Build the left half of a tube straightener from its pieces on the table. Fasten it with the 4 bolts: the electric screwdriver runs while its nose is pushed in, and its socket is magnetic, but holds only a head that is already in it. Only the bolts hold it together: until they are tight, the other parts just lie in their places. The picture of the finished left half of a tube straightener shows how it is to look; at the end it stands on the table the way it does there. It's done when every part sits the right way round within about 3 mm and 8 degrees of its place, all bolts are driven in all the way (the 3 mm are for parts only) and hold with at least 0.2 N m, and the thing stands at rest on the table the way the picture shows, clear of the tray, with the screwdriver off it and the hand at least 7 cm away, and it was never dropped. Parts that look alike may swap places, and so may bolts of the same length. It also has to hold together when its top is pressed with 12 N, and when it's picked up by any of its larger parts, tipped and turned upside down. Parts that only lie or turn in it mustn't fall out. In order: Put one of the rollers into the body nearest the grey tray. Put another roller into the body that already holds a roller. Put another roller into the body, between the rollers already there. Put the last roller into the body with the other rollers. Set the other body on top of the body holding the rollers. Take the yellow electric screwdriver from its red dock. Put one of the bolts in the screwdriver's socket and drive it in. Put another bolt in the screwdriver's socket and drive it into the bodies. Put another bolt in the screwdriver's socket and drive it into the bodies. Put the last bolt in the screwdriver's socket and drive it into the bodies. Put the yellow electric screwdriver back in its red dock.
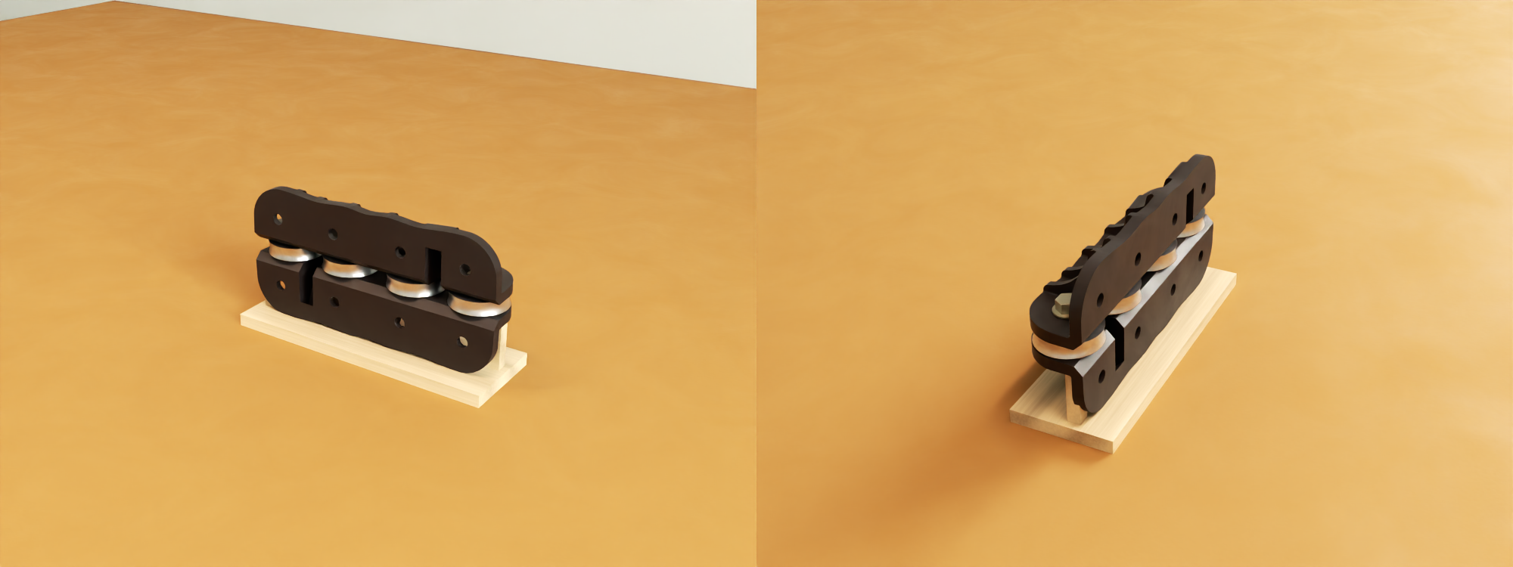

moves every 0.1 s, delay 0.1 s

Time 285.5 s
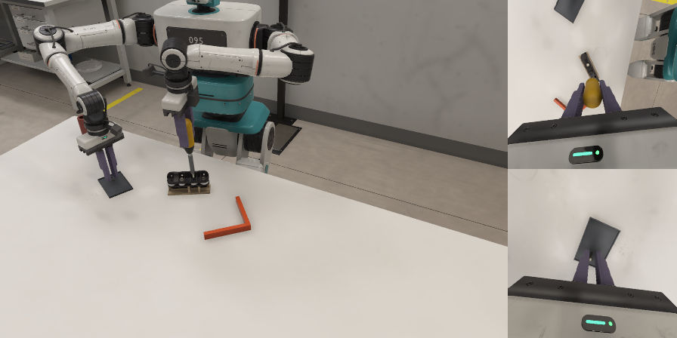C536 R381695510499600500437499423015e338601565 L451649493499599515524486596036e526595495

R500500500
hold
hold
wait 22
R501503501 L500500500
R503506501500501500500 L499503500
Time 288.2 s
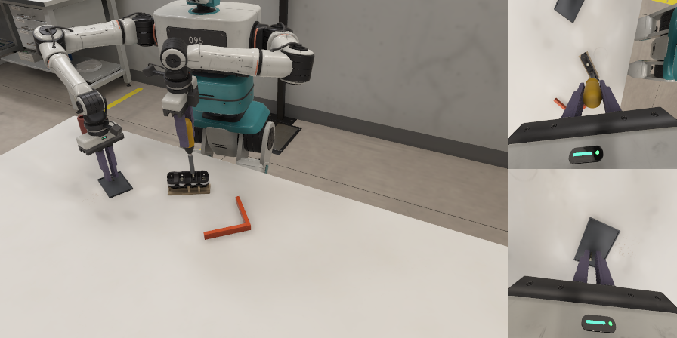C536 R381695510499600500437499423015e338601565 L451649493499599515524486596036e526595495

R503507501 L499504500
R501507500 L500503500
L500502500
R499501500 L500501499
L500500498
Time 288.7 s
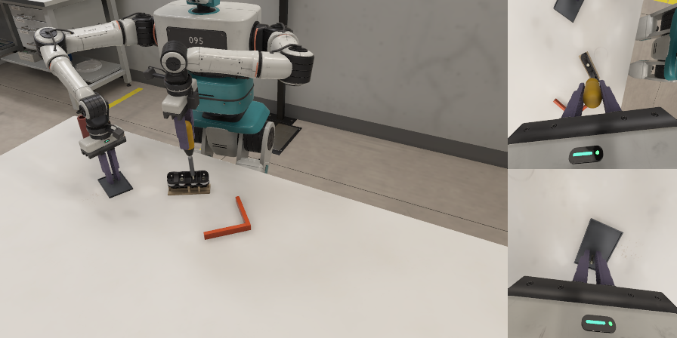C536 R382699511499600500436499423015e338602564 L451651493499599515524486596036e526596495

L500500498
L500499499499500500500
L500498501497500500500
L500498504495500500500
L500499508493500500500
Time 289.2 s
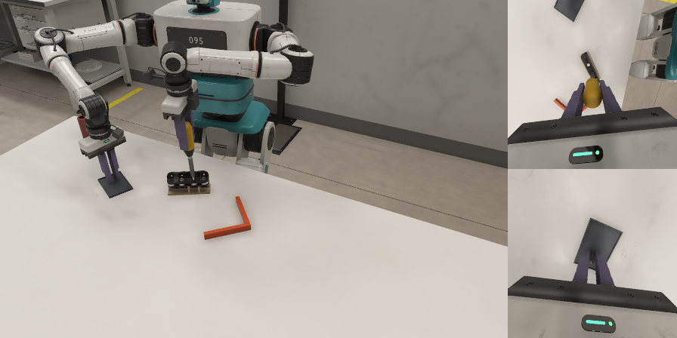C536 R381699510499600500436499423015e338602564 L451651492499599513524488596036e525595495

L500500511492500500500
L500500511493500500500
L500499507495500500500
hold
hold
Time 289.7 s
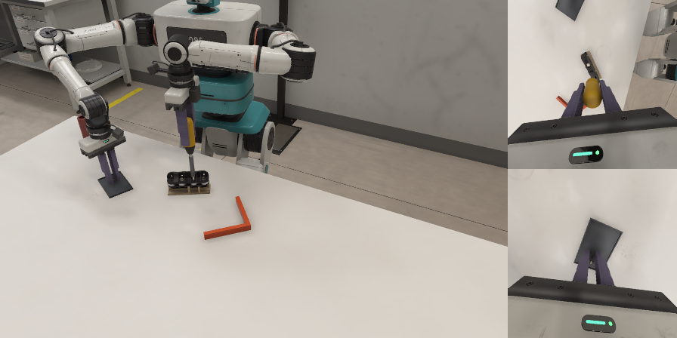C536 R381699510499600500436499423015e338602564 L451652497499600500524500597036e527593495

R500500500500500500485
hold
hold
hold
hold
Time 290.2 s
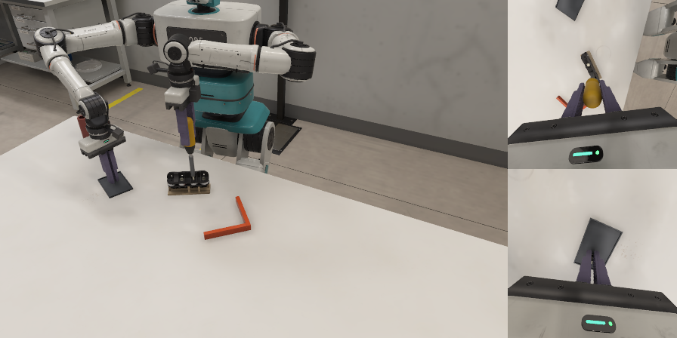C536 R381699510499600500436499423004e338602564 L451652497499600501524500597036e527593495

hold
hold
hold
hold
hold
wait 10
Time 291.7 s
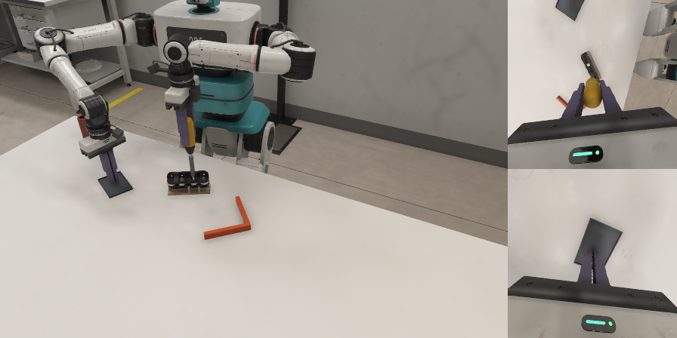C536 R381699510499600500436499423004e338602564 L451652497499600501524500597036e527593495

hold
hold
hold
hold
hold
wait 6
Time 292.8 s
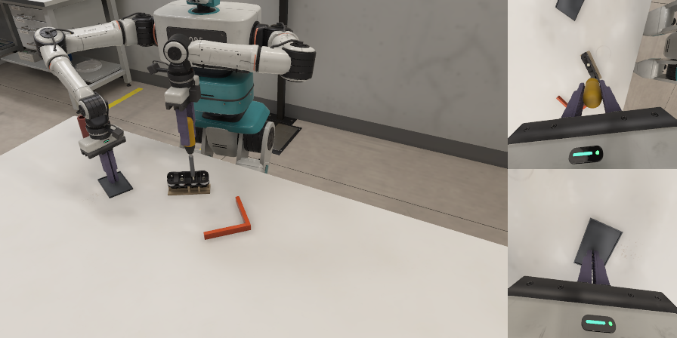C536 R381699510499600500436499423004e338602564 L451652497499600501524500597036e527593495

hold
hold
hold
hold
hold
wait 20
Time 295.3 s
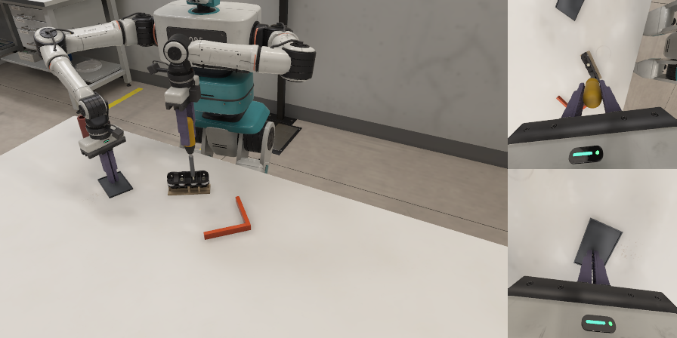C536 R381699510499600500436499423004e338602564 L451652497499600501524500597036e527593495

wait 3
R500498500 L500500500
R501489500 L500501500
R501477500501501501500 L499502501499500499500
R504465500502507503500 L499503501
R508461500504514504500 L499503501
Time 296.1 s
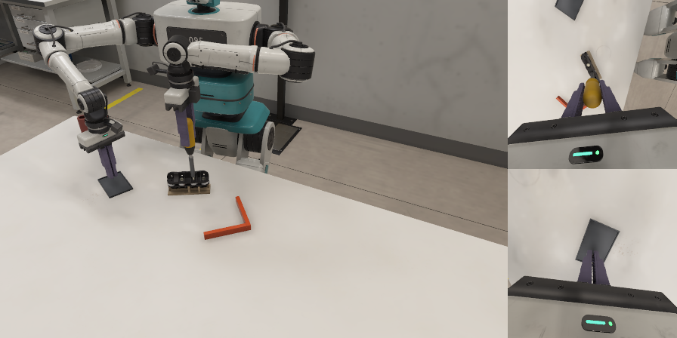C536 R382691510498600500434499425004e338600565 L450653497500600500524500597036e526593495

R512471500507521506500e517482480 L500503500
R515485501510526507500 L500504500
R517494501511528506500 L501506500
R517498502511528505500 L501508499
R518498502511528504500 L500508499
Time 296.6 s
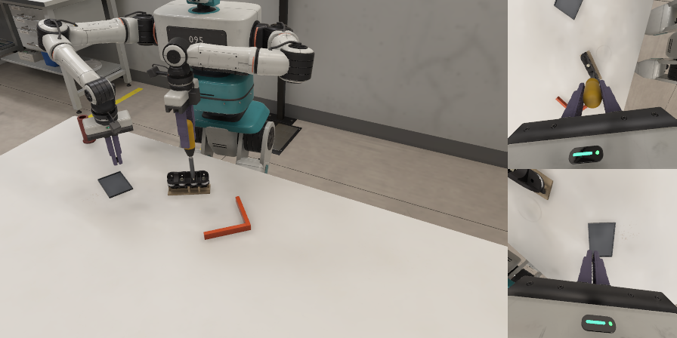C536 R390680511492598519408500461004e347593554 L450654498500600500524500597036e526594495

R520498502511528503500
R520498501512528501500 L500507499500500500500
R520498500512529500500
R521498500512529498500e511508491
R522498500512528497500 L500508500
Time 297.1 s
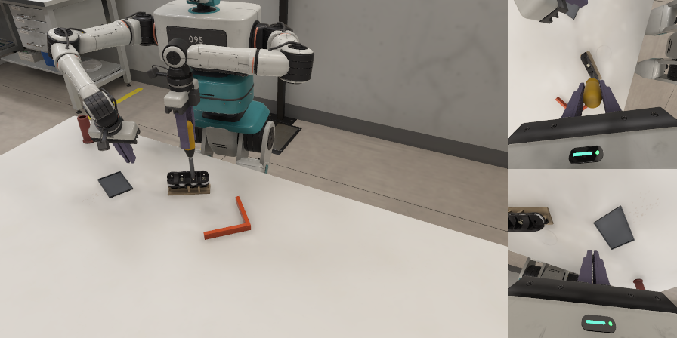C536 R401678513506591542401499515004e357597545 L450655497500600500524500597036e526594495

R522498499511528496500
R523497498510528495500
R523497497510529493500 L501508500
R522497496510529492500
R522496495509528491500
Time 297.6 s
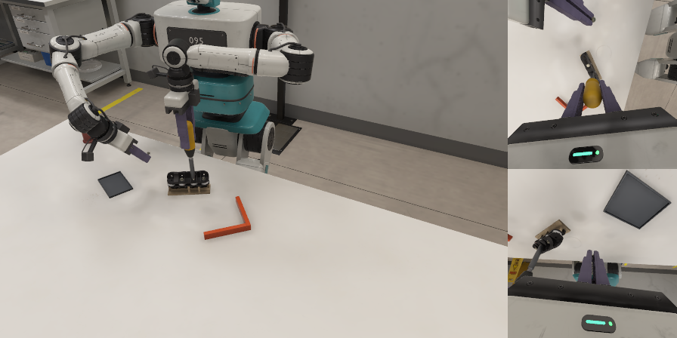C536 R415677512539579548424499564004e358603544 L450655497500600500524500597036e525595495

R523495495507528490500 L500508500
R523496494506529489500 L500509500
R523496493505529489500
R522497492504529488500
R521497492503528488500 L501509500
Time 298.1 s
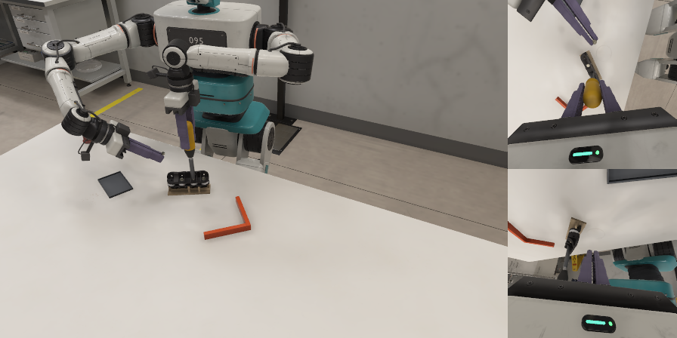C536 R428674509574563525468500595004e346609554 L450655497500600500524500597036e525595495

R519495491501528488500
R518496491500527488500 L501509500
R518500491499523489500 L500510500
R518504491499518492500
R516509493499511496500
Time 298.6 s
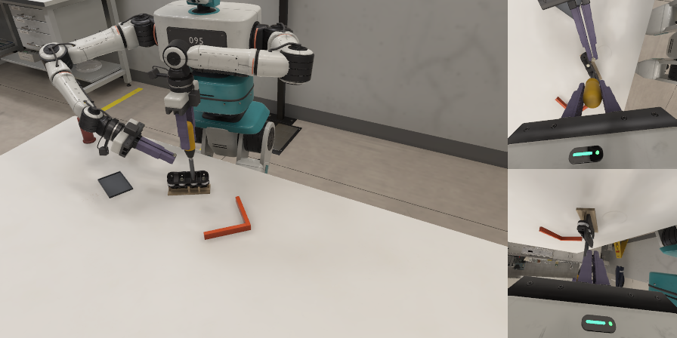C536 R439673504588545485517500599004e336616569 L450655498500600500524500597036e526595495

R515512496499504498500
R513512497
R509510496
R505508498 L501509500
R501506499 L501509500
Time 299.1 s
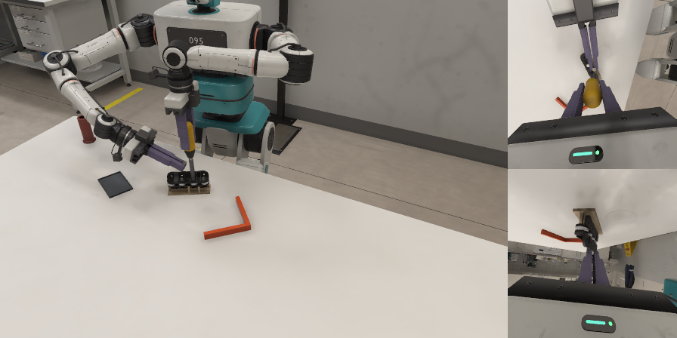C536 R446678502588542479523500597004e338622567 L450656498500600500524500597036e525595495

hold
hold
hold
hold
R500503499 L500509500
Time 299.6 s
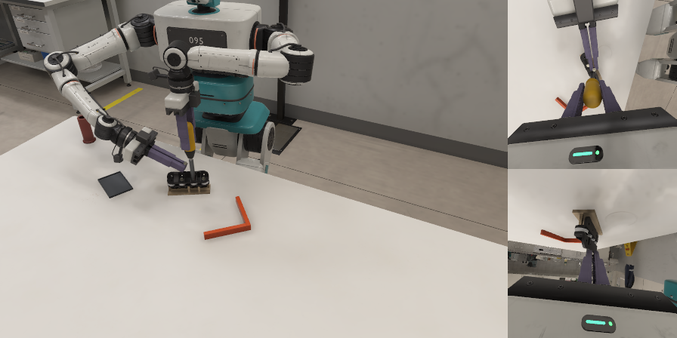C536 R446679502589541479523500597004e338623567 L450656498500600500524500597036e526595495

hold
hold
hold
hold
hold
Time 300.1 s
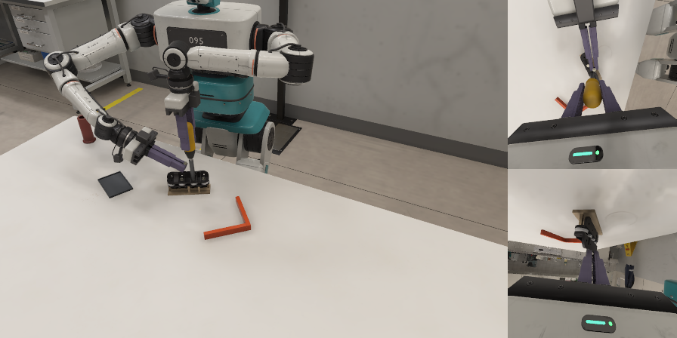C536 R446679502589541479523500597004e338623567 L450656498500600500523500597036e526595495

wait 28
L501506500
L501501500
L501492500
L501481500
L500469501501500503500
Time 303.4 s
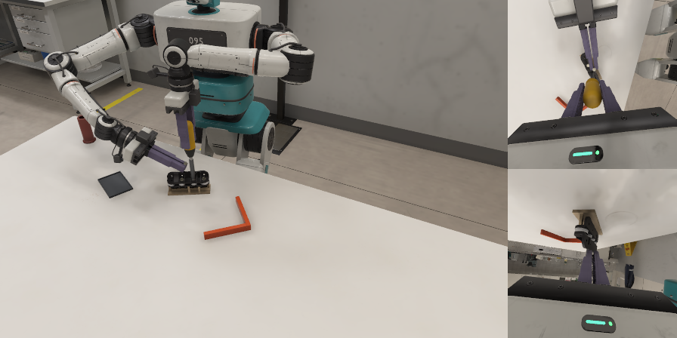C536 R446678502589541479523500597004e338623567 L451652497500600500524500597036e526594495

L499460502503500509500
R496499500501501502500 L500463502504500515500
R490492502501501504500 L500472503505500520500
R484488505502500509500 L500482504506500521500
R480493507505499517500 L499488504505500518500e535512509
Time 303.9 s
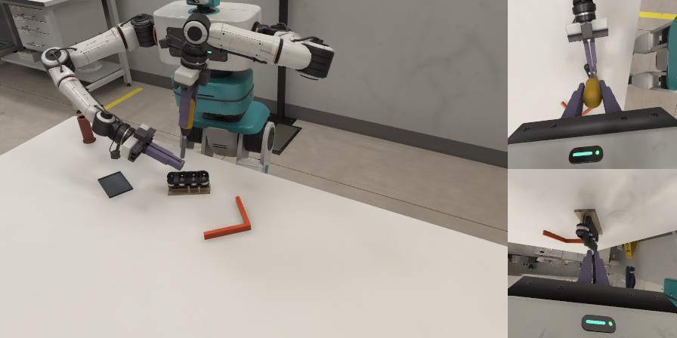C536 R443676502586545479524500597004e337620568 L450636499474596506524500597036e538593498

R480498507506499522500 L497494503503500512500
R482500506505500521500 L496502502502500506500
R485500504504500516500 L496506502501500503500
R490498502503500511500
R496497501502500506500
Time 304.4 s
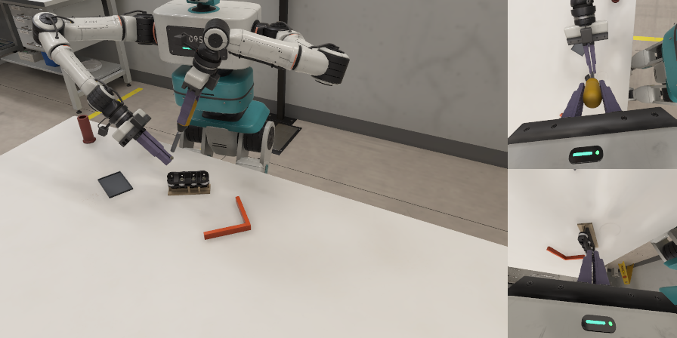C536 R434675505567573484524500597004e341591563 L449636500459591511524499597036e548598500

hold
R500500500
R500500500500500500500
R500500500
hold
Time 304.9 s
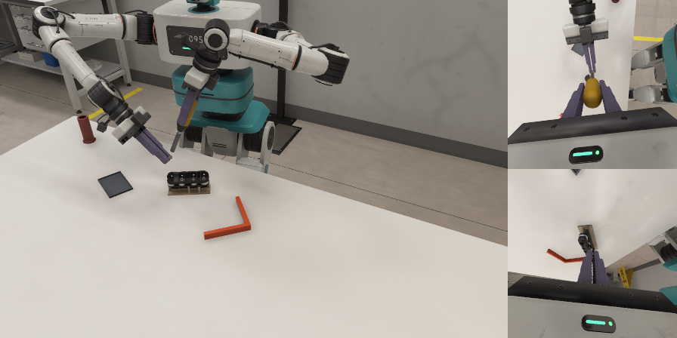C536 R433674505564575484524500597004e343586562 L449636500459591510524499597036e548598500

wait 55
R500499500
R502494499500499501500
R505489498
R506489498500499500500
R505492499
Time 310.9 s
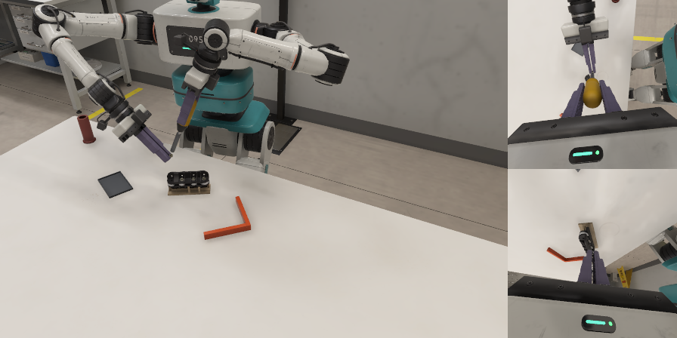C536 R434672505564576485523500597004e344584561 L449636500459591510524499597036e548598500

R502494499 L500499500
R501495500
R500497500
R500498500
R500498500499500497500
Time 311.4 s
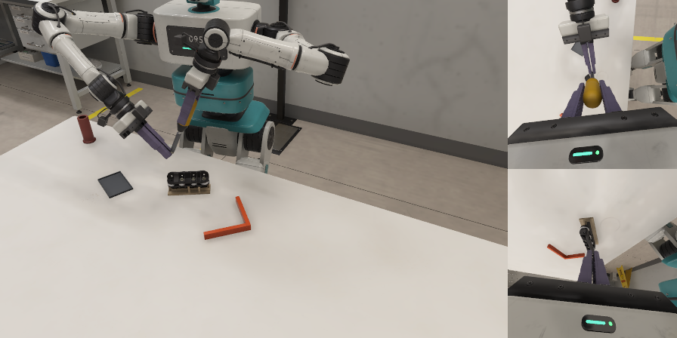C536 R435669504564576485523500597004e344583561 L449636500459591511524499597036e548598500

R500498500498500494500
R502499500497500490500
R504499500497500487500
R503498499497500489500 L500501499503494499500
R502497499498500493500 L500500499506486499500
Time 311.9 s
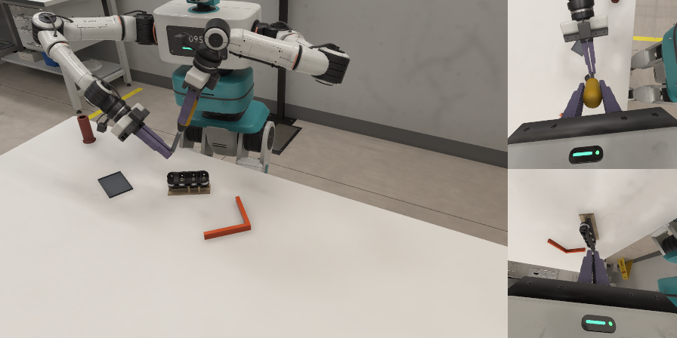C536 R436669504573566483523500597004e338593565 L449635500459591511524499597036e548598500

R502497500499500496500 L500501500507483498500
L499501500507483498500
L500500500508483498500
L500500500507483498500
L500500500507483498500
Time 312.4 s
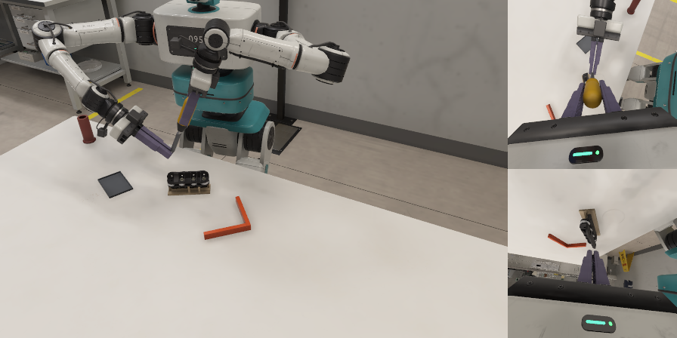C536 R436668504578560482523500597004e336598567 L449635500459590511494485599036e549597501

L500501500507483498500
L500500500507483498500
L500500500507483498500
L500500500507483498500
L500500500508483498500
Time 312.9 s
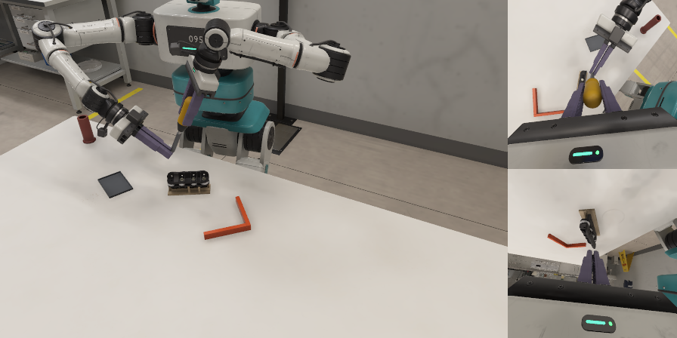C536 R436668504577561482523500597004e336598567 L449636500459590511463472588036e549596501

L500500500508483498500
L500500500507483498500
L499500500507483498500e502495502
L500500500507484499500
L500500500504490499500
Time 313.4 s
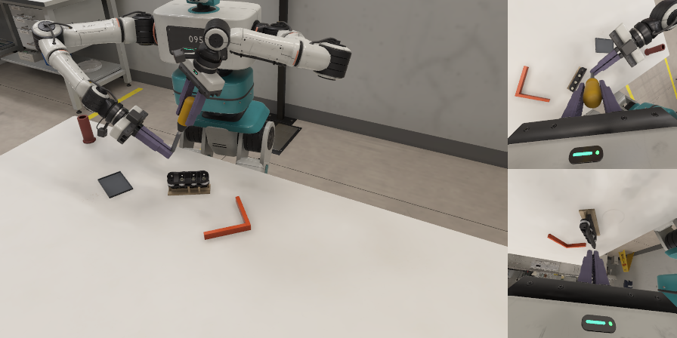C536 R436668504577561482523500597003e336598567 L450636500458590511435463567036e549594501

hold
L499500500500500500500
hold
hold
hold
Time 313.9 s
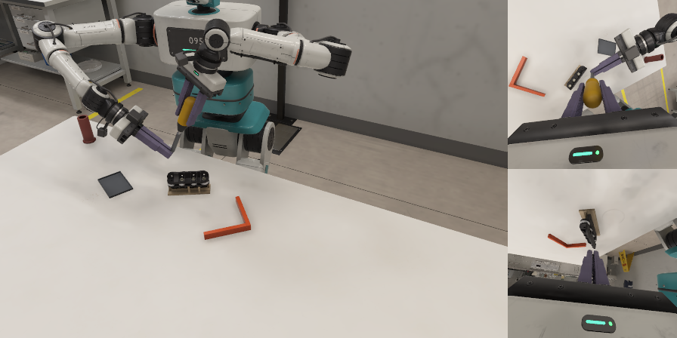C536 R436668504577561482523500597003e336598568 L449636500458590511430461559036e549594502

hold
hold
hold
hold
hold
hold
hold
hold
hold
hold
hold
hold
hold
R500500500
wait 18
R501501500500500500514
R501501500500500500512
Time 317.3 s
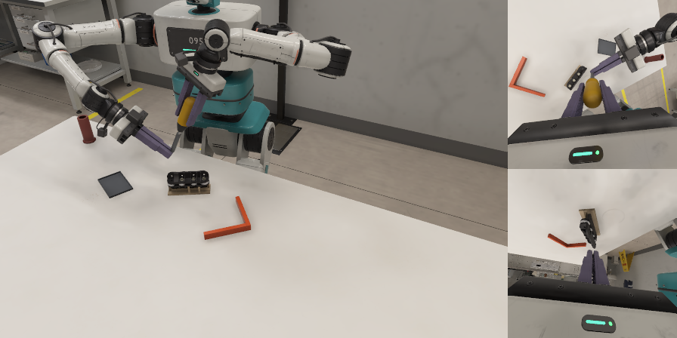C536 R436668504578560482523500597003e336599568 L449636500458590511430461559036e549594502

R500500500
hold
hold
hold
R497499501 L502499499500500499500
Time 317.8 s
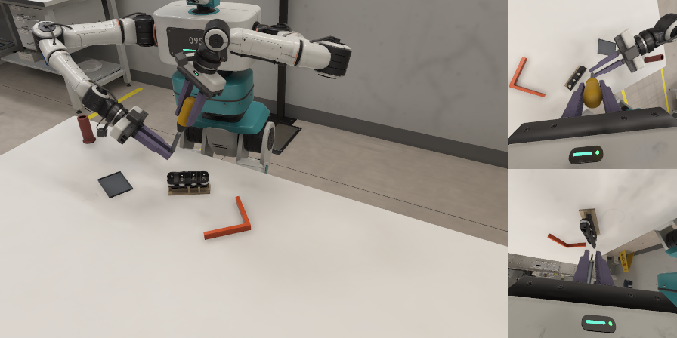C536 R436668504578560482523500597015e336599568 L449636500458590510430461559036e549594502

R490498502 L504497495500500496500
R483497504e493498512 L500498491500502492500
R480496505 L486506488501503487500
R481497505 L473513487501503483500
R485499504 L468516486501503481500
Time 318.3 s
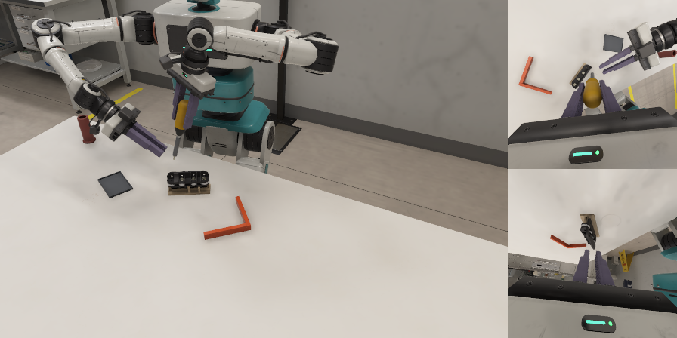C536 R429667506578560482523500597015e334598572 L446638495473596513426471561036e540590498

R491498502 L471515488500502483500
R496499501 L479517491499501488500
L487518494499501492500
L495516498
L499510500
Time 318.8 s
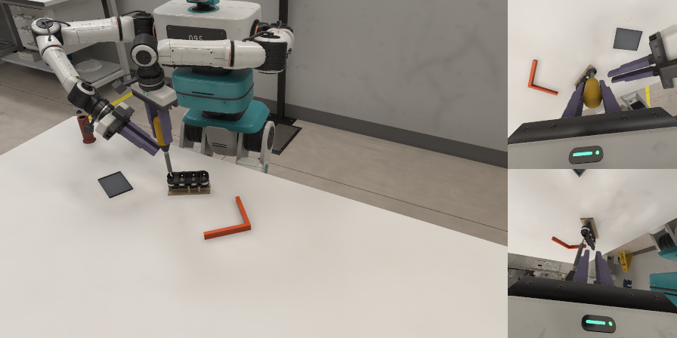C536 R426666507578560482523500597015e332598576 L434648490499599514424490564036e508589496

L501504501
hold
hold
hold
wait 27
L499501501
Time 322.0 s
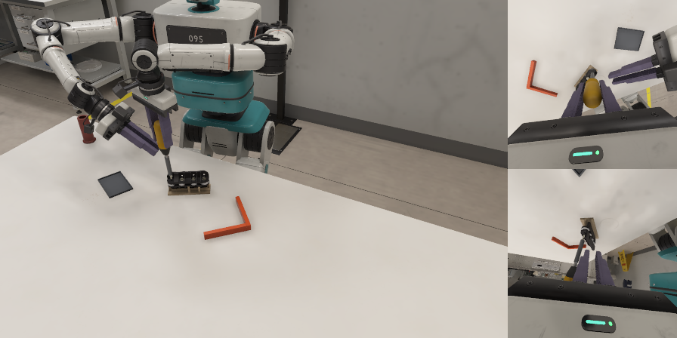C536 R426666507578560482523500597015e332598576 L434649491498599514424490564036e509589496

L499503502
L500504502
L500503501
hold
L500500499
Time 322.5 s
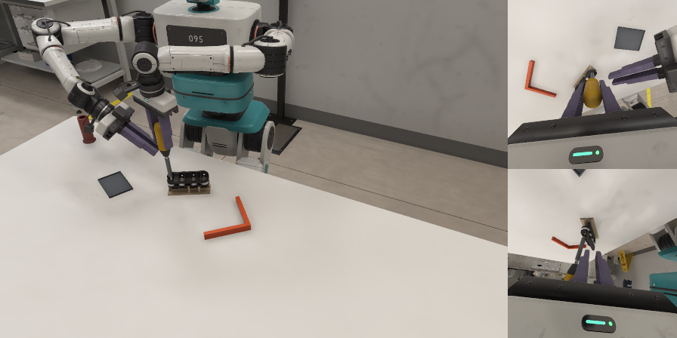C536 R426666507578560482523500597015e332598576 L434651491498599514423490564036e509590496

hold
L500500499
L500500500499500499500
L500500501498500499500
L500500505495500500500
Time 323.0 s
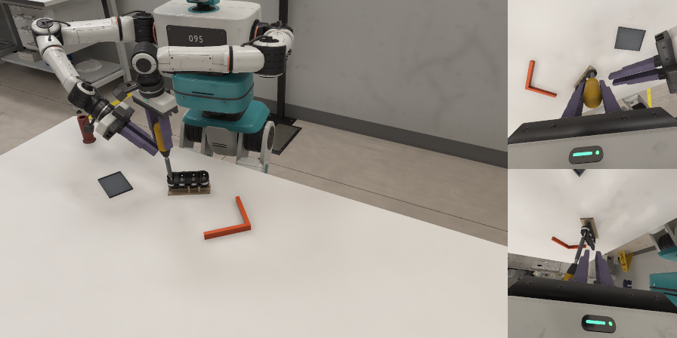C536 R426666507578560482523500597015e332598576 L434651491499599513423491564036e508590496

L499499509493500500500
L499499511492500500500
L499500511493500500500
L500499506496500500500
hold
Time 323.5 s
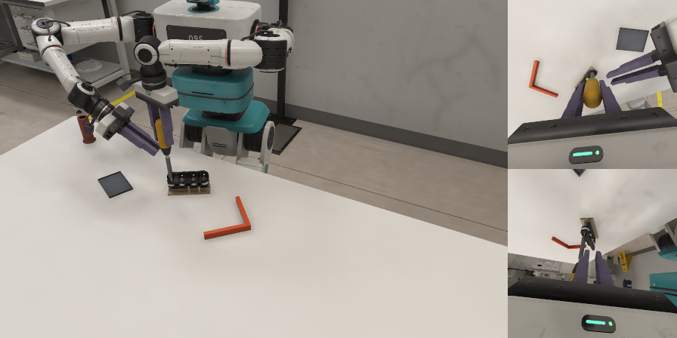C536 R426666507578560482523500597015e332598576 L434652496500600500423499564036e509587496

hold
hold
L500499501
hold
hold
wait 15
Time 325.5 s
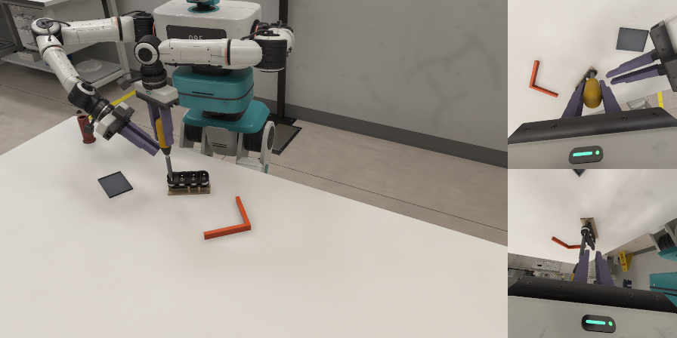C536 R426666507578560482523500597015e332598576 L434652496499600500423499564036e509587496

hold
hold
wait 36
R500502498500498500531 L500500500
R499508493500494501500 L500501500
R497515487500490502500 L500502499
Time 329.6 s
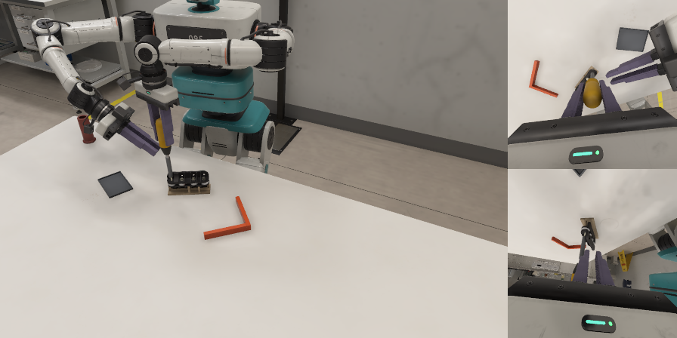C536 R426667506578560483521500598015e332599575 L434652496499600500423499564036e509587496

R497522481501485503500 L500503499
R501526480501484503500 L500503500
R508526484500488502500 L500503500
R513524490499492501500 L500504500
R515520495 L500507500
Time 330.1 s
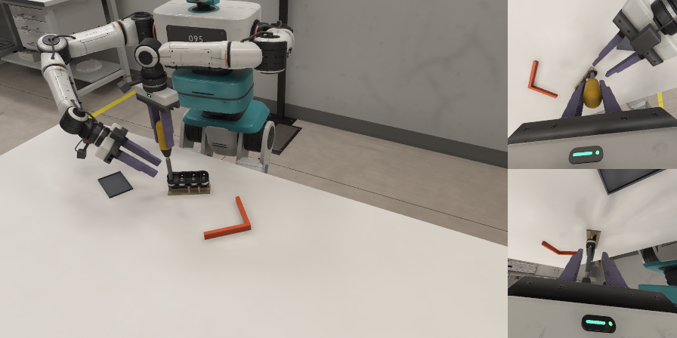C536 R427680497577564504495500600046e345609556 L434654496499600501423499564036e509588496

R516516498 L500508500
R516515500 L500507500
R516514500
R515514500 L500507500
R514512500
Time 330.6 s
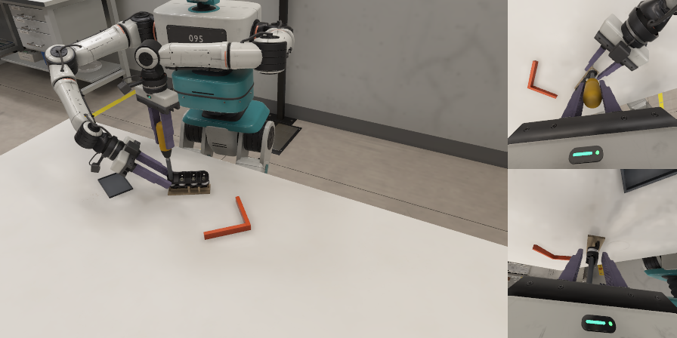C536 R435688497577564505494500600046e348613552 L434655496500600500423499564036e509588496

R511510500 L501507500
R507507500 L501508500
R503503500
R501501499500500500470 L500508500
R500500499 L500508499
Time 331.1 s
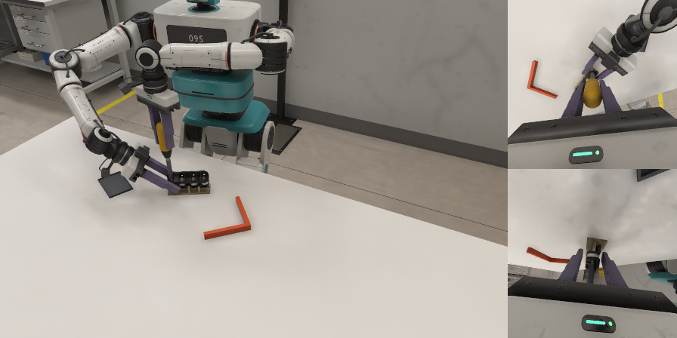C536 R440692497577564505494500600046e351616550 L434655496499600500423499564036e509589496

hold
L501508499
R499500499
hold
hold
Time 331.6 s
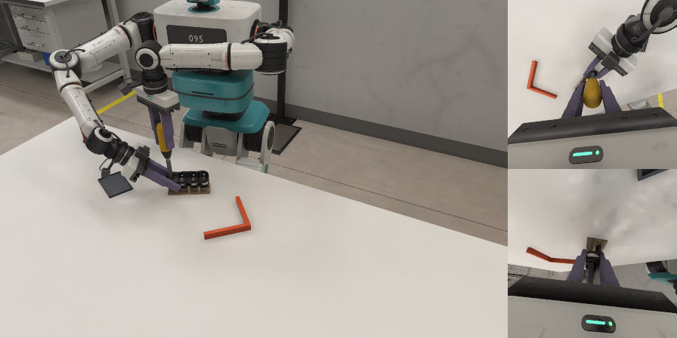C536 R441692497577564505494500600028e351616550 L434655496499600501423499564036e509589496

L500508500
L500509500
hold
hold
L500509500
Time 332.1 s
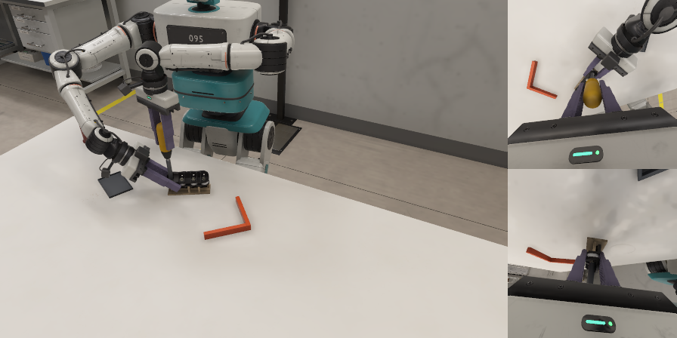C536 R441692497577564505494500600028e351616550 L434655496499600501423499564036e509589496

hold
L500509500
L501510500
hold
L500510500
